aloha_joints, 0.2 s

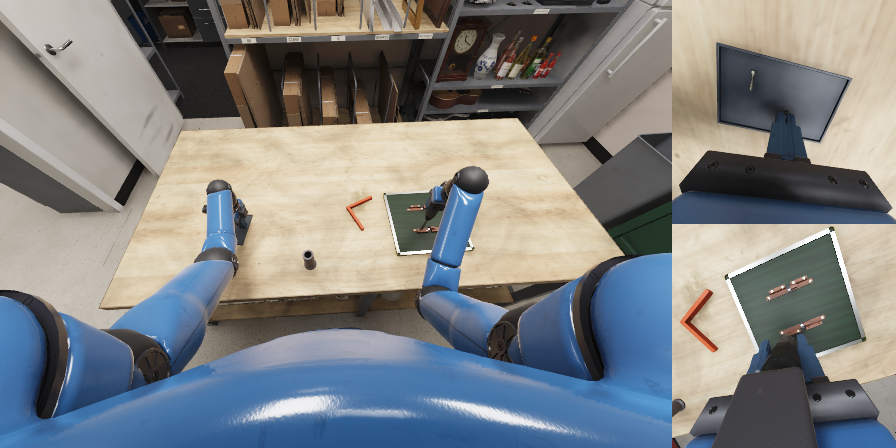R joints 21 15 112 4 -107 -9, 536 -373 194, 34 -6 -94, -17 -99 0, 37. L joints 16 35 50 0 -85 -111, 606 363 15, -1 0 -100, 100 -9 -1, 1. Torso joints 678. Base. Camera 98 -5 829, 52 -3 -86, -6 -100 0
[0.273, 0.604, 0.874, 0.000, -1.485, -1.936, 0.01, 0.365, 0.267, 1.952, 0.074, -1.875, -0.164, 0.40, 0.678, 0.000, 0.000, 0.000]

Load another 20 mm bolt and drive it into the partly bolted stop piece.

[0.274, 0.603, 0.870, 0.001, -1.482, -1.938, 0.00, 0.363, 0.271, 1.949, 0.070, -1.875, -0.163, 0.29, 0.678, 0.000, 0.000, 0.000]
